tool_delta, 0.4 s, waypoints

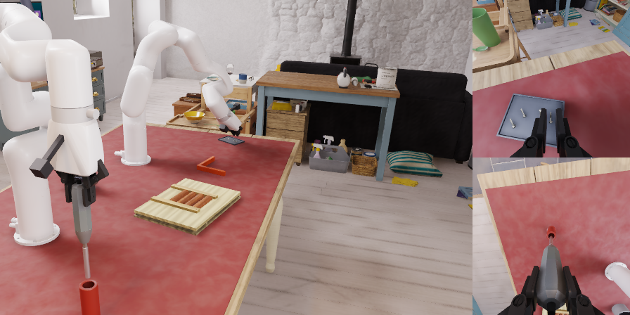R -295 386 808, 0 100 0, -94 0 35, 33. L 21 650 2100, 39 70 60, 84 0 -54, 13. Camera 713, 1 35 94, 100 -4 0

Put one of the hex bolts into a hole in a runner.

R500500499500500500487 L480499526500501500500
